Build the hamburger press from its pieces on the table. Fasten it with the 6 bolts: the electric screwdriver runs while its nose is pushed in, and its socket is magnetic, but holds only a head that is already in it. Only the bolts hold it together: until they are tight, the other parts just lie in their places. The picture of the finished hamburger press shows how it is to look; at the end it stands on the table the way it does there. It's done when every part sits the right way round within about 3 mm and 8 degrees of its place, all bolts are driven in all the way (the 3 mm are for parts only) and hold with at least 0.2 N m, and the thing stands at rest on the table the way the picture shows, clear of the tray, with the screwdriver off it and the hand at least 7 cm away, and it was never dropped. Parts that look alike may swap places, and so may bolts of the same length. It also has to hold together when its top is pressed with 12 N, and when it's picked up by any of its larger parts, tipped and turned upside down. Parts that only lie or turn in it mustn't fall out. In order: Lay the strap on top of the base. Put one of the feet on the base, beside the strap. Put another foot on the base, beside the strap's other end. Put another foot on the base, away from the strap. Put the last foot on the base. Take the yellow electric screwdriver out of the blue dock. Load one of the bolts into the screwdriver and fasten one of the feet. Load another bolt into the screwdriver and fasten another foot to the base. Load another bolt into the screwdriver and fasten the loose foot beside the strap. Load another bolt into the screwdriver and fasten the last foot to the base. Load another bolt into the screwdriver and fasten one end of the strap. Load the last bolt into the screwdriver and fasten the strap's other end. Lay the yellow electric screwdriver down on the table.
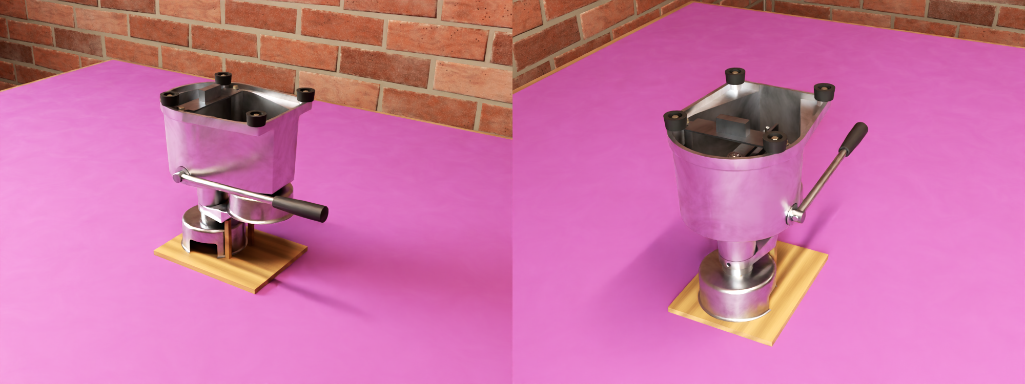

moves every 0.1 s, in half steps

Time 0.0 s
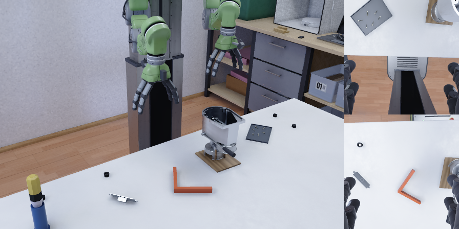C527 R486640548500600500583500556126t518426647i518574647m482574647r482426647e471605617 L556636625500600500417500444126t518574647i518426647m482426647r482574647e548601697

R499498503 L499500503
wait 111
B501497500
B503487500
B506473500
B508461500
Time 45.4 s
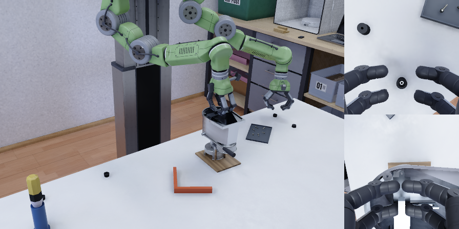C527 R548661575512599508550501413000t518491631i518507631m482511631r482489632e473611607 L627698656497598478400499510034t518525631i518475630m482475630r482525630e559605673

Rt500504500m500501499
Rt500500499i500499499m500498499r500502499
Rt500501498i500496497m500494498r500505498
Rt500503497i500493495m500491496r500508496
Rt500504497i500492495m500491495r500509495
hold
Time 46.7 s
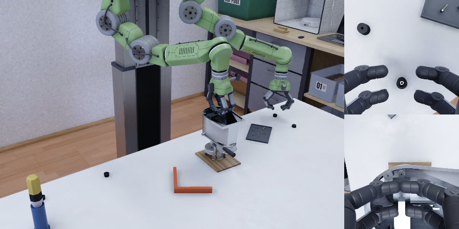C527 R548661575511599508552501414000t518493630i518504630m482510630r482490630e473611607 L627698656497598478400499510034t518525631i518475630m482475630r482525630e559605673

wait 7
Ri500494496r500508496
Rt500500499i500499498m500496497r500504497
Rt500494500i500507500m500503499r500497499
Rt500490502i500513501m500507500r500493500
Rt500490502m500508501r500492501
Rt500494501i500509501
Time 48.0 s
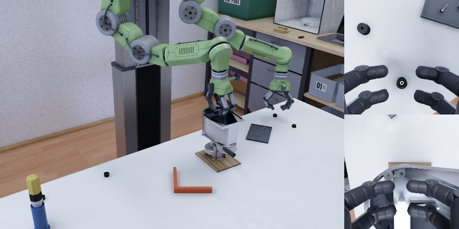C527 R548661575511599508552501414016t518483631i518515630m482516630r482484630e473611607 L627698656497598478400499510034t518525631i518475630m482475630r482525630e559605673

hold
Rm500501500r500499500
hold
R496494502
R496492502
R498494501
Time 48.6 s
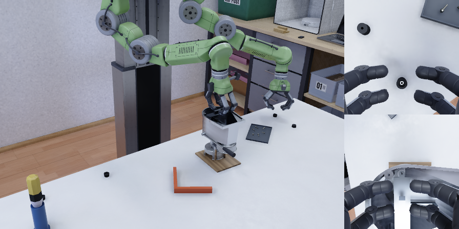C527 R548660575511599508552501414020t518482631i518518630m482518631r482482631e473610607 L627698656497598478400499510034t518525631i518475630m482475630r482525630e559605673

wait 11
R497500499
hold
R497502499
hold
hold
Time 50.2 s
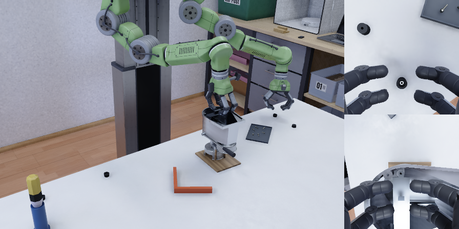C527 R548661575511599508552501414020t518482631i518518630m482518631r482482631e473610607 L627698656497598478400499510034t518525631i518475630m482475630r482525630e559605673

R496500502t500501500
Rt500506500i500495500m500495500r500505500
R496502502
Rm500495500r500505500
Rt500503500i500495500m500495500r500505500
Rt500503500i500495500m500495500r500505500
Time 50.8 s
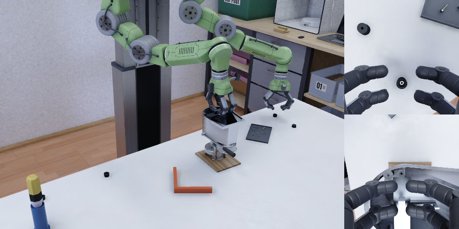C527 R548661575511599508552501414008t518488631i518512630m482512631r482488631e473611607 L627698656497598478400499510034t518525631i518475630m482475630r482525630e559605673

Ri500495500m500495500r500505500
Rt500503500i500495500m500499500r500501500
Rt500504500i500495500
Rt500504500i500495500m500500499r500500499
Rt500504500m500500499
Rt500500498i500498498m500496498r500504498
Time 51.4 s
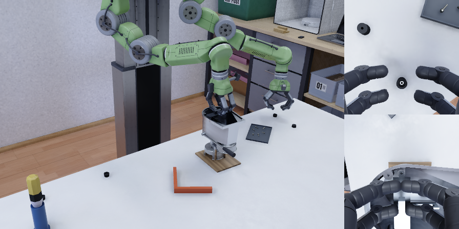C527 R548661575511599508552501414000t518493631i518506631m482511631r482489631e473611607 L627698656497598478400499510034t518525631i518475630m482475630r482525630e559605673

Rt500502497i500495496m500493497r500507497
Rt500504496i500492494m500490495r500510495
Rt500504497
Ri500494496
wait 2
Rt500501499i500497498m500494497r500506497
Rt500495500i500505500m500501499r500499499
Rt500490501i500512501m500507500r500493500
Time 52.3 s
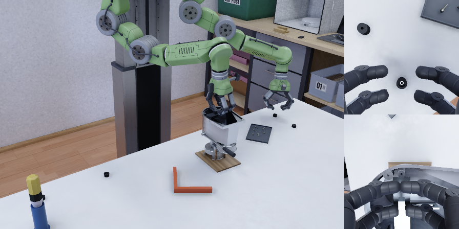C527 R548661575511599508552501414000t518491629i518506629m482511630r482489630e473611607 L627698656497598478400499510034t518525631i518475630m482475630r482525630e559605673

Rt500490501i500513501m500508500r500492500
Rm500508500r500492500
Ri500505501m500504500r500496500
Rm500501500r500499500
hold
R498496501
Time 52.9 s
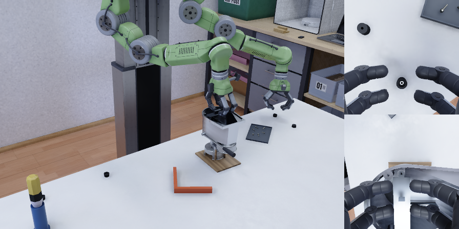C527 R548661575511599508552501414020t518482631i518518631m482518630r482482630e473611607 L627698656497598478400499510034t518525631i518475630m482475630r482525630e559605673

R497492499
hold
hold
R498498501
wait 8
R496500502
R498502501
